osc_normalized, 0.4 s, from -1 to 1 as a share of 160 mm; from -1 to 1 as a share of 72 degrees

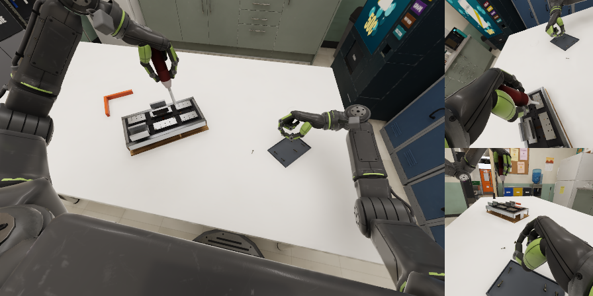R 501 -112 86, -42 59 -69, 49 79 37, 0, tips 18 41 106, 19 53 107, 7 45 63, -10 43 56, -22 42 51. L 501 271 270, 0 -4 -100, -68 73 -3, 27, tips 14 -22 124, 23 -63 125, 6 -64 125, -10 -43 57, -22 -42 51. Base. Head 12 56. Camera 93 16 555, 55 12 -83, 21 -98 0

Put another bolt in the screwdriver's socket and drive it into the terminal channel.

[-0.054, 0.189, 0.108, 0.102, 0.179, -0.068, 1.00, 0.000, 0.000, 0.000, 0.000, 0.000, 0.000, 0.000, 0.000, 0.000, 0.000, 0.000, 0.000, 0.000, 0.000, 0.000, -0.062, -0.441, 0.133, -0.037, -0.013, -0.011, 0.75, 0.000, 0.000, 0.000, 0.000, 0.000, 0.000, 0.000, 0.000, 0.000, 0.000, 0.000, 0.000, 0.000, 0.000, 0.000, 0.000, 0.000, 0.000, 0.000, 0.000]
